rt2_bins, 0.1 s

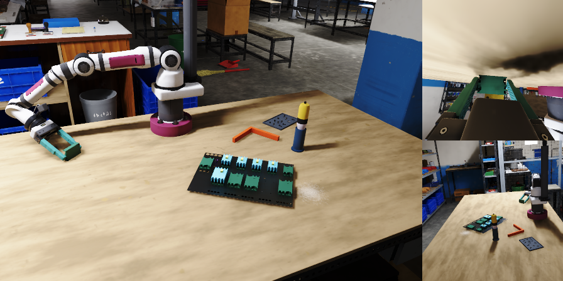R 90 -396 18, 63 60 -50, -69 73 0, 65. Camera 1222 -380 621, -80 37 -47, 41 91 2

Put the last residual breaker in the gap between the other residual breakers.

0 128 128 129 128 128 128 81
